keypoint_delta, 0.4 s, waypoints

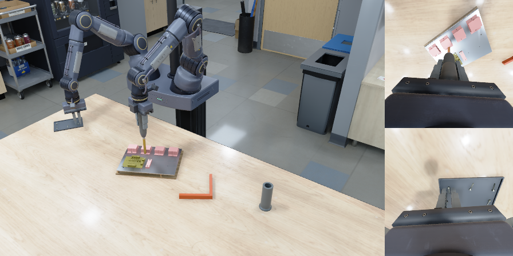R -621 992 1601, 0 100 1, -93 0 -37, 10. L -231 822 1299, -2 100 0, 70 1 -72, 31. Base. Camera 1007, -1 54 84, 100 2 0

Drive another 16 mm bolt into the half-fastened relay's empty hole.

R500501500490499495508499503 L500496501478499523521500478 B500500500
